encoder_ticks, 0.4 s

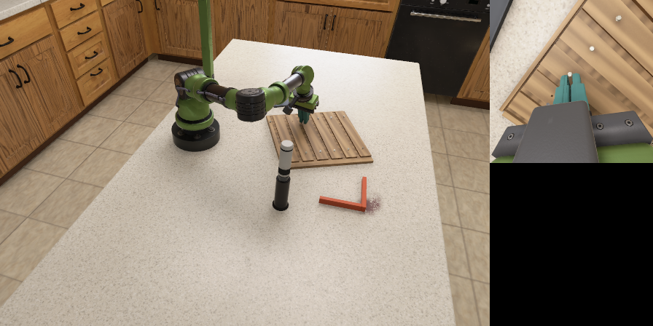R joints 40 77 87 120 -102 73 -16, 356 190 33, 9 31 -95, 96 -26 0, 6. Camera 465 -930 772, -22 72 -66, 95 30 1
2502,2921,3033,3410,891,2876,1866,6

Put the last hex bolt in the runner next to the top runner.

2503,2927,3041,3410,886,2888,1862,21
